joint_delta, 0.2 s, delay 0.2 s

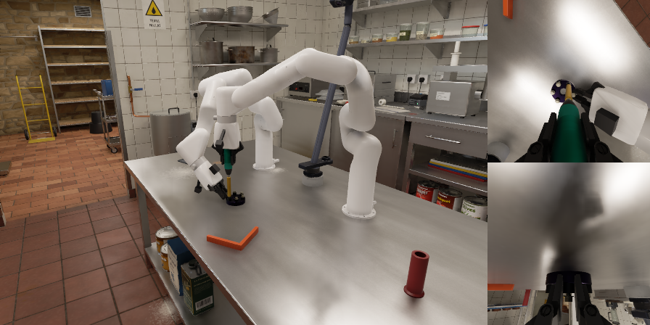R joints 2 32 17 115 38 57 43, 455 -65 35, -42 54 -73, -79 -61 0, 16. L joints 24 12 19 108 -4 61 88, 451 -15 202, 0 0 -100, 69 -73 0, 33. Camera 1022 1076 584, -48 -82 -31, -86 51 -2

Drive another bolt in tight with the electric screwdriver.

R500500499500499501500484 L500502500503499495501467
